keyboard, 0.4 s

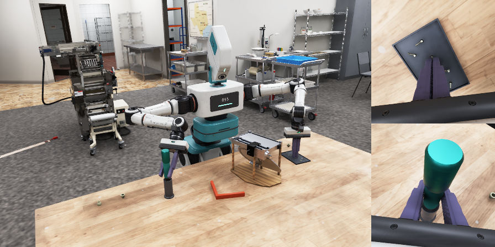R -122 644 1128, -29 64 -71, -93 0 38, 31. L 578 753 1465, 0 100 1, -100 0 2, 2. Base. Camera 768, -2 34 94, 100 5 0

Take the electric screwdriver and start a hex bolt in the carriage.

R> r41 x31 L> r40 x1
